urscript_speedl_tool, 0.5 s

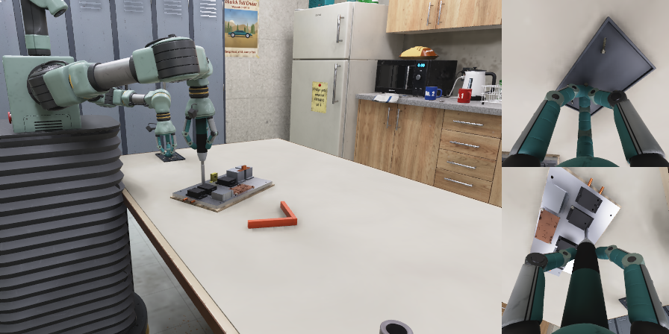R -152 256 1171, 4 100 4, -80 1 60, 26, tips 0 -22 145, 21 13 146, -14 9 145. L -363 400 1625, 9 99 -4, -9 5 100, 0, tips 0 4 145, 4 -2 145, -5 -4 146. Base. Camera 421, 0 27 96, 100 -1 0

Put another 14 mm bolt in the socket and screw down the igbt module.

speedl(in_tool([0.000, 0.000, 0.000, 0.00, 0.00, 0.00]), a=5) # right
rq_move(234) # right
set_thumb([0.000, 0.000, 0.000]) # right
set_index([0.000, 0.000, 0.000]) # right
set_middle([0.000, 0.000, 0.000]) # right
speedl(in_tool([-0.002, -0.001, -0.022, 0.00, 0.00, 0.00]), a=5) # left
rq_move(169) # left
set_thumb([0.000, 0.000, 0.000]) # left
set_index([0.000, 0.000, 0.000]) # left
set_middle([0.000, 0.000, 0.000]) # left
set_base([0.000, 0.000, 0.000])
